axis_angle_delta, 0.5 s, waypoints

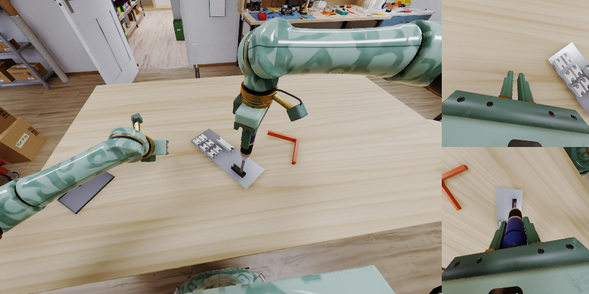R 449 -115 208, 1 0 -100, -82 57 0, 33. L 570 169 59, 59 -9 -80, -13 -99 1, 11. Base. Camera 179 -9 520, 62 -8 -78, -12 -99 0

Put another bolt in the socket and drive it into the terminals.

right position: -0.5 -0.8 -0.4; rotation: -0.11 0.05 0.99 0.8; gripper: 2.3
left position: -2.0 5.5 0.0; rotation: -0.04 0.15 0.99 51.3
base: 0.0 0.0 0.0
